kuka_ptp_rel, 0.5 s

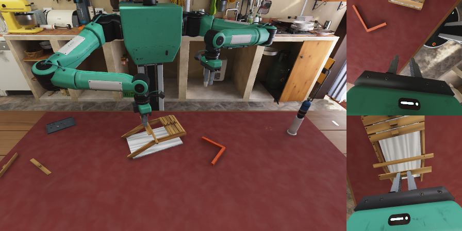R joints 72 37 -90 113 -108 86 -21, 489 -120 141, -1 -1 -100, 99 15 -1, 17. L joints 82 60 -81 136 -91 94 -4, 401 233 279, 0 -1 -100, -98 -18 0, 32. Torso joints 688. Base. Camera 1194 -165 700, -77 21 -60, 25 97 1

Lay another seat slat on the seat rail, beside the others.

R: PTP_REL {A1 0.08, A2 -10.60, A3 -2.11, A4 -3.46, A5 -1.14, A6 0.27, A7 6.63}
R: GRIP(7.8)
L: PTP_REL {A1 0.69, A2 -0.07, A3 0.49, A4 0.07, A5 1.00, A6 0.53, A7 0.18}
SET_torso({t1 -6.1})
